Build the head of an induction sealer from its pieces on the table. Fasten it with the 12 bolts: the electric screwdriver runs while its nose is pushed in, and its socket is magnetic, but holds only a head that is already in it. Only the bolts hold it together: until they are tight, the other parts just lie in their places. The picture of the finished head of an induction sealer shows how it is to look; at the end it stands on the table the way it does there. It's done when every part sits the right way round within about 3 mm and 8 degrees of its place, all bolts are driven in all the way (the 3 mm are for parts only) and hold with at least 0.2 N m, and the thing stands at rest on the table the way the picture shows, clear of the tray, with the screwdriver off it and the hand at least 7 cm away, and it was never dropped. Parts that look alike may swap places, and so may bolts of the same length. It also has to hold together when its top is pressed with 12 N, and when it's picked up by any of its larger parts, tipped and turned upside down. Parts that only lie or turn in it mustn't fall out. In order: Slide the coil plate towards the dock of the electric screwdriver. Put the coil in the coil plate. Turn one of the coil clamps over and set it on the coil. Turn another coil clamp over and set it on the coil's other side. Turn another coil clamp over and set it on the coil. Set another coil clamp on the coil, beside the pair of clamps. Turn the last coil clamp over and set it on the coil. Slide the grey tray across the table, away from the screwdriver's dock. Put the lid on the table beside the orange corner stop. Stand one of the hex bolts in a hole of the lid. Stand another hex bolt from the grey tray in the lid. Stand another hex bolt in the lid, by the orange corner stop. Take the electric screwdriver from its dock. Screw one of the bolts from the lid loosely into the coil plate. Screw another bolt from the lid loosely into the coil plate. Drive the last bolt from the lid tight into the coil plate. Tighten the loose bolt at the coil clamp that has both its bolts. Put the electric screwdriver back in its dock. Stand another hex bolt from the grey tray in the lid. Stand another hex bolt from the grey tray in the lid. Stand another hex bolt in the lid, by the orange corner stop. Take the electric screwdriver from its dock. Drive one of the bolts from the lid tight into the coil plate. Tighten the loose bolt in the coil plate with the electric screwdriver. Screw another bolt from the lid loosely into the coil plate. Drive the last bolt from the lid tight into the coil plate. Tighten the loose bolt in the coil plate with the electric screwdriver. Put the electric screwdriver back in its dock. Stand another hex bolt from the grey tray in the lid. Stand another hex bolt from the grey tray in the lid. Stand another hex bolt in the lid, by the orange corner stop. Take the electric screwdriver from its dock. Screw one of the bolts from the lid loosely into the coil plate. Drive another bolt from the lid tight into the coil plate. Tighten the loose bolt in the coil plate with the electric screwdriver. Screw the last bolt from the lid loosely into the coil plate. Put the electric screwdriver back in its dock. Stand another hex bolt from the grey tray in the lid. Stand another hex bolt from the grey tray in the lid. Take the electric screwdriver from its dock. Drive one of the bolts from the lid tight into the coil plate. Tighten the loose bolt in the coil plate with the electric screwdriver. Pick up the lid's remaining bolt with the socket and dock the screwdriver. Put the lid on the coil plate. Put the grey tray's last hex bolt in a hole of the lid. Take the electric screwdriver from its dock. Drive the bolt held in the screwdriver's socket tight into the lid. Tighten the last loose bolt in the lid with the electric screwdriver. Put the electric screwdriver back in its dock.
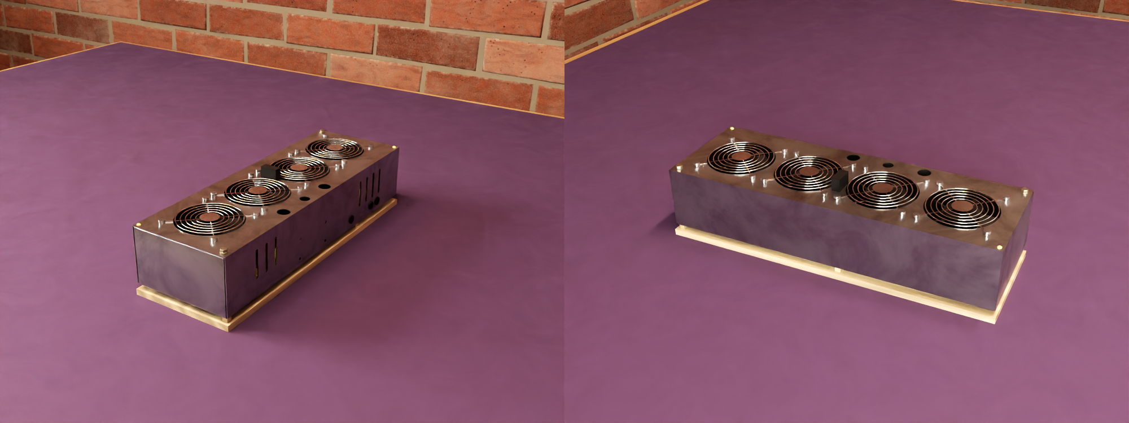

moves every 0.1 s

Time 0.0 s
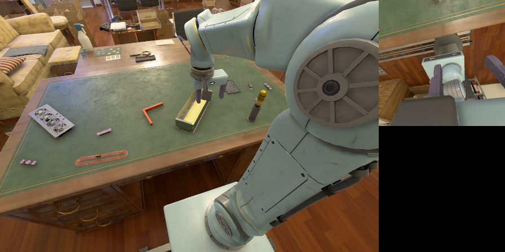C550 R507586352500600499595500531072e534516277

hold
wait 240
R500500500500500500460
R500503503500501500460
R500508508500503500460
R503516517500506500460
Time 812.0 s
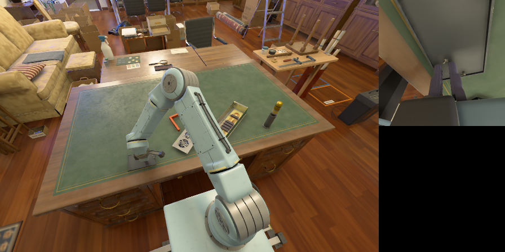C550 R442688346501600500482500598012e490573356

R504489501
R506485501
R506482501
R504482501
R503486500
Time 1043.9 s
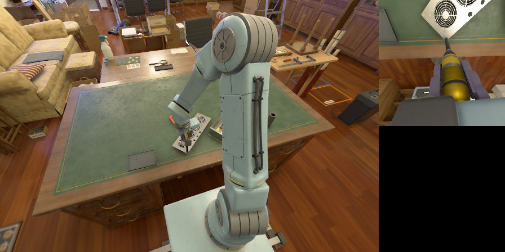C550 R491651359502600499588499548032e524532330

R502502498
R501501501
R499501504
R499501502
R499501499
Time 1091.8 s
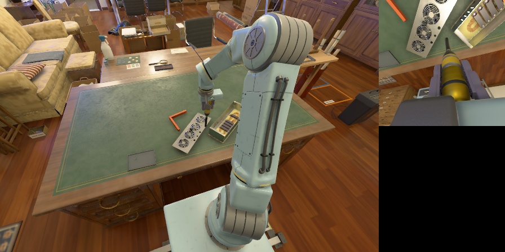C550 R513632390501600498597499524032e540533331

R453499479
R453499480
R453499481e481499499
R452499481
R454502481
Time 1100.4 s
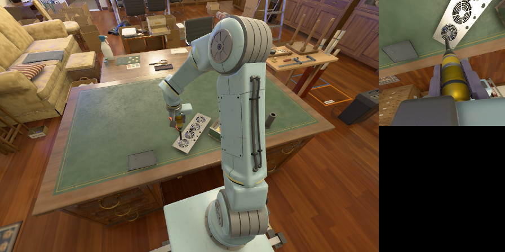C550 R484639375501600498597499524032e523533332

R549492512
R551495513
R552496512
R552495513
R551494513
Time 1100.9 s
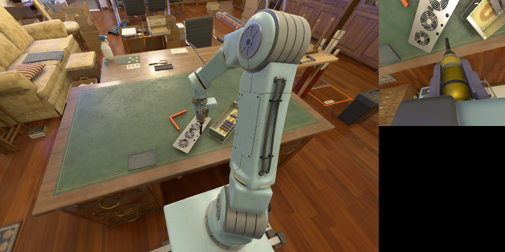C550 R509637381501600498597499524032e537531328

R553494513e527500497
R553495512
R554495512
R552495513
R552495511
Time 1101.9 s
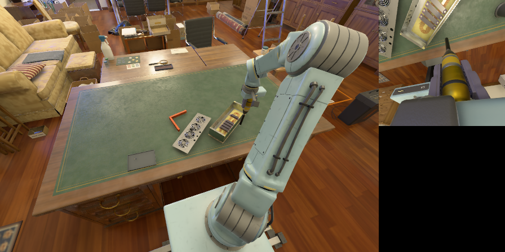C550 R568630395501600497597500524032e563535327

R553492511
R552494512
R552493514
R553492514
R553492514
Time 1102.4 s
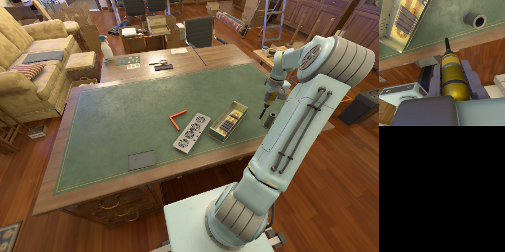C550 R594627402500600498597500524032e575543331

R552492513
R550492512
R544492511
R533493508
R521495504
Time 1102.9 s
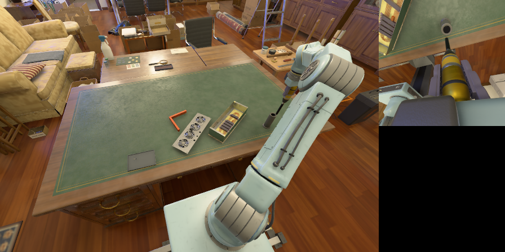C550 R619623408500600498597500524032e585555337

R510497502
hold
hold
hold
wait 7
R499500502
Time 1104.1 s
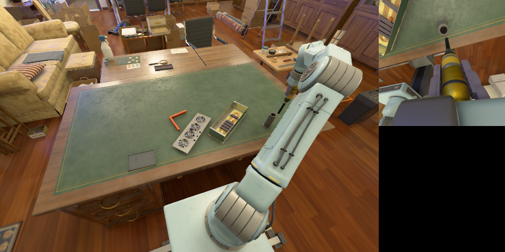C550 R621623409500600498597500524032e586556338

R497503506
R496510509
R497517511
R497524509e506514508
R498530504
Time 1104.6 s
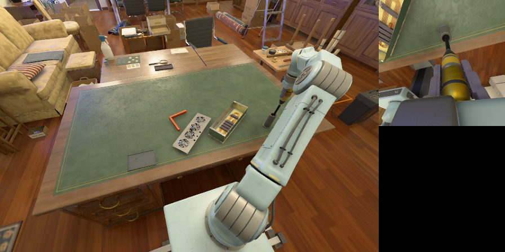C550 R619632413500600498597500524032e587561341

R499535501
R499537502
R499536502
R501531500
R501524500
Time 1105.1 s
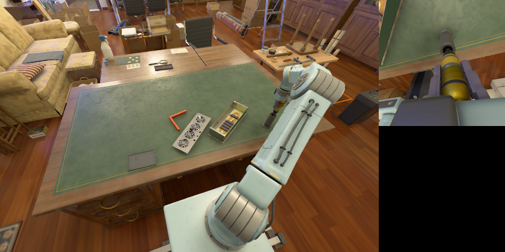C550 R619651414500600498597500524032e590569345

R500516500
R499510500
R499505500
hold
R500502500
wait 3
R500503500500500500515
R500503500500500500509
hold
hold
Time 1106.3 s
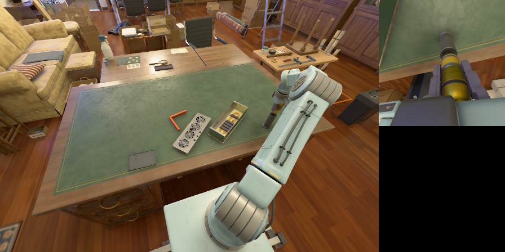C550 R619654414501600498597500524032e591571346

hold
hold
hold
hold
hold
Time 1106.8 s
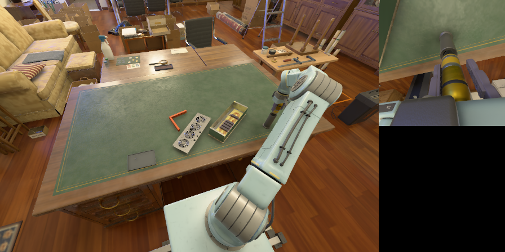C550 R619654414501600498597500524041e591571346

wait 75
R500502500
R499501499
R499498499
R499491498
R499481499
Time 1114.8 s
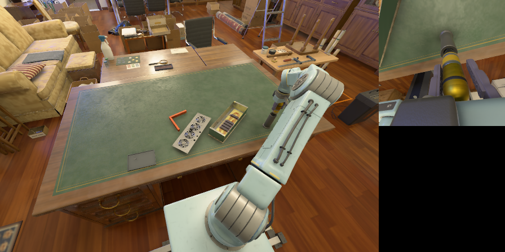C550 R619653414501600498597500524041e590569345

R498468500
R499459501
R500453500
R497455499500499500500
R489465498500497501500
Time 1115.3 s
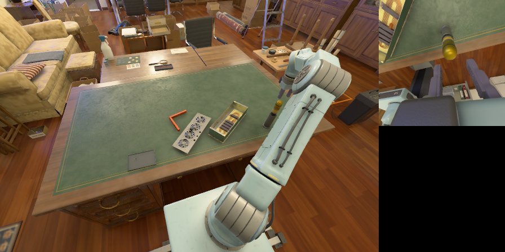C550 R618631414501600498597500524041e586561342

R478480497499496501474e492484492
R466497496499494500500
R457510494500491500500
R452515494500490500500
R450516494500490500500
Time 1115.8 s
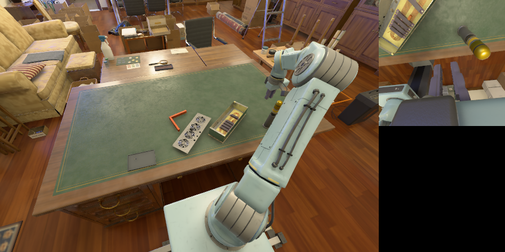C550 R596631411501600498592500539015e579551338

R447515495500490500500
R448514494500490500500
R449513494500490501500
R450513494500491501500
R451515496500491500500e486497504
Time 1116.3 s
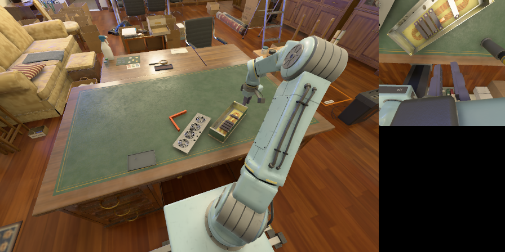C550 R571638407501600498585501553015e569545338

R451518497500490500500
R453522497500491500500
R455527497500492500500
R458531497500492501500
R461533496500492501500
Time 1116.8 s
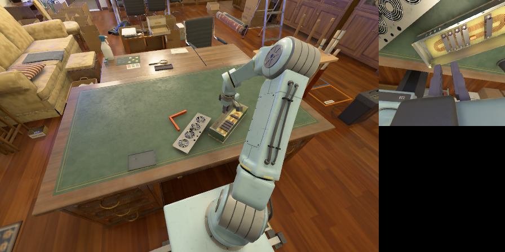C550 R544653405501600498573501568015e560548345

R460533494501492500500
R458531494501492500500
R456528495500492500500
R454523496500491500500
R451519496500490500500
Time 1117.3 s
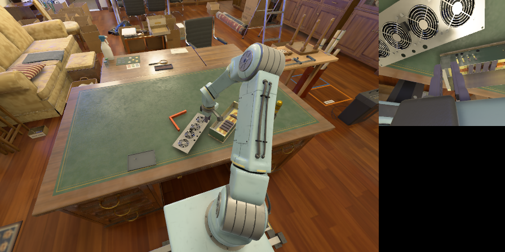C550 R520668402501600499561500579015e548555355

R451516496500491500500e473512513
R453516496500491501500
R460513496500492501500
R472508496501495500500
R483504496501497500500
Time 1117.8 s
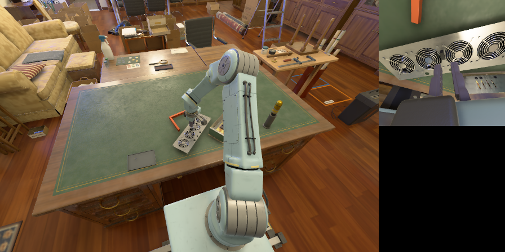C550 R499674400501600499550500587015e534561360

R493502498
hold
hold
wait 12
R500501500
R501507500
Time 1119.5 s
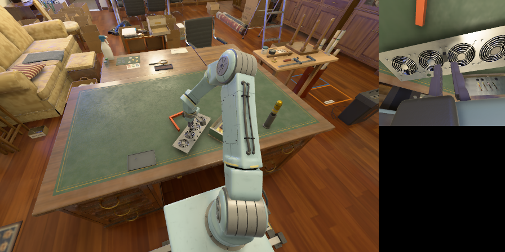C550 R498675400501600500549500587015e533561360

R502513499
R502517500
R501518500
R501515500
R500508500500500500494
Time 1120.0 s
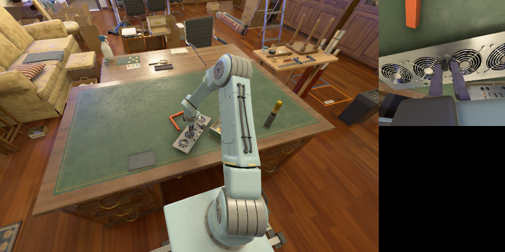C550 R499683399501600499549500587015e532566363

R501503500
R501502501
hold
hold
R500499500500500500491
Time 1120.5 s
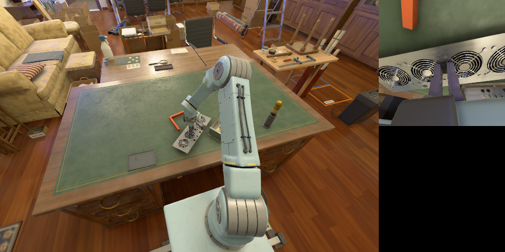C550 R500684400501600499549500587009e531567364

hold
hold
hold
hold
hold
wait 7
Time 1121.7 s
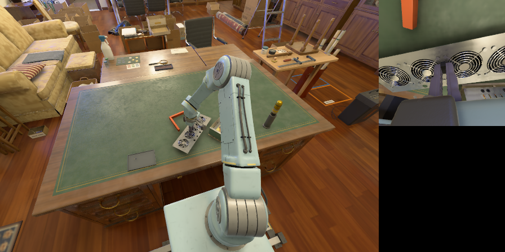C550 R500684400501600499549500587007e531567364

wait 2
R500498500
R500495500
R501487500500501500500
R503473500500504500500
R505463501500507500500
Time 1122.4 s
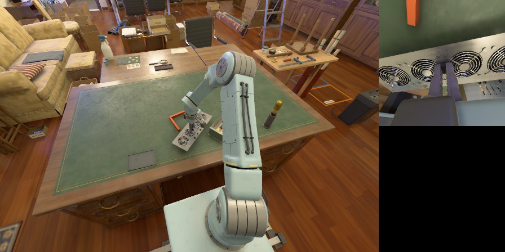C550 R500676400500600499553500585007e533563361

R508456503500512500500
R511457506500518500500
R515467506500524500500
R519480506500529500500
R523490506500533500500e507494494
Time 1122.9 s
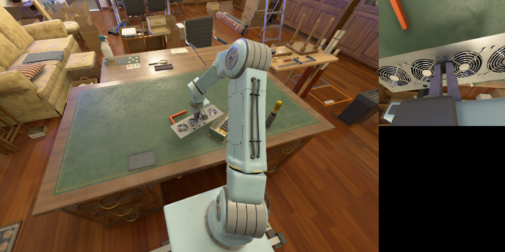C550 R508659403500600500584500555007e537551353

R525495507500535500500
R526497506500536500500
R526497506500536499500
R526497506499536499500
R525497507499536500500
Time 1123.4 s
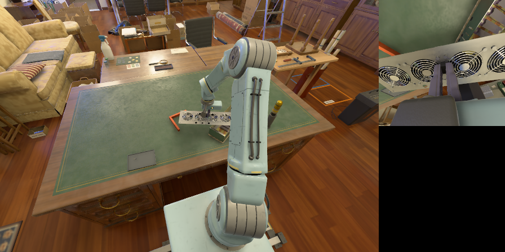C550 R522658406501600499599499488007e539550351

R525497506500536500500
R525496506500535500500
R526497506500535500500
R526498506500536500500
R526499506500536500500
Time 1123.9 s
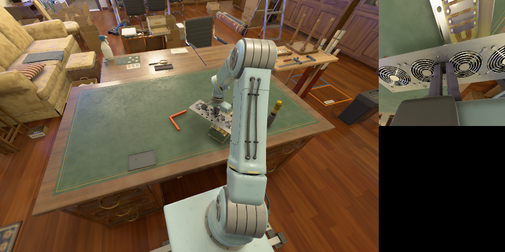C550 R536657410500600499568499427007e539550351

R526499506500536500500e504503503
R526499507500536500500
R525498508500536500500
R525498507500536500500
R526499506500536500500
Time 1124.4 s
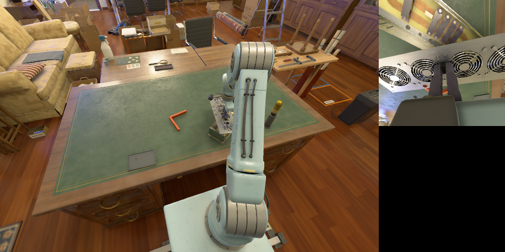C550 R549657414500600499512499401007e540552353

R526500505500536500500
R526500506500536500500
R524499505500533500500e505507505
R521498504500529500500
R516497503500522500500
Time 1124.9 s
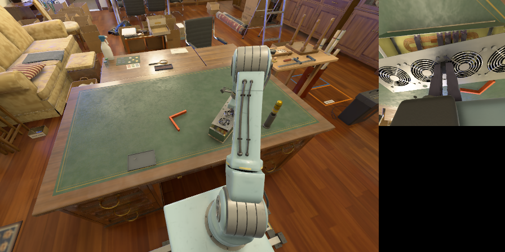C550 R563657417500600498446499416007e541556356

R510497502501513500500
hold
R501498500500501500500
hold
hold
